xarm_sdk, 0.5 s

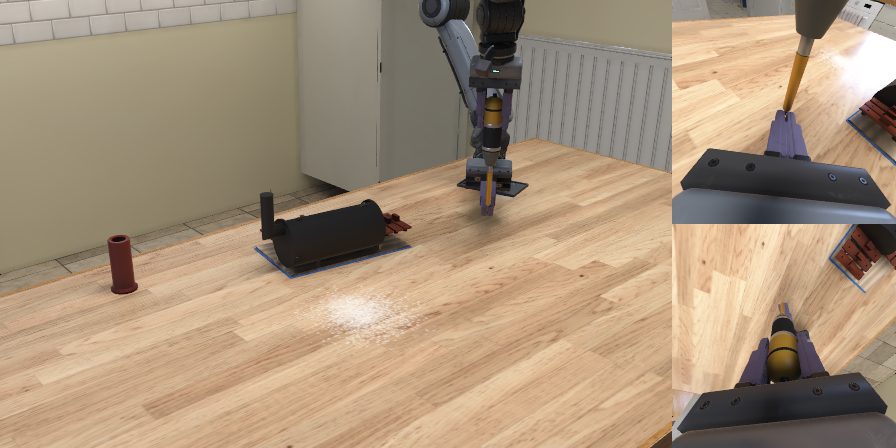R 477 4 252, -7 10 -99, -82 -58 0, 36. L 469 15 66, 59 -68 -44, -76 -65 0, 2. Base. Camera 1437 -1178 647, -72 59 -38, 64 77 -1
right.set_servo_cartesian([476.8, 4.5, 251.9, -179.8, 6.8, -54.6])
right.set_gripper_position(325)
left.set_servo_cartesian([468.7, 14.7, 65.9, -179.7, -64.2, -49.7])
left.set_gripper_position(16)
base.move(0.0, 0.0, 0.0)

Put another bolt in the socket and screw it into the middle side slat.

right.set_servo_cartesian([479.5, 3.3, 251.8, -180.0, 6.8, -54.7])
right.set_gripper_position(0)
left.set_servo_cartesian([469.2, 14.6, 66.9, -179.6, -64.4, -49.8])
left.set_gripper_position(0)
base.move(0.1, -0.2, 0.0)
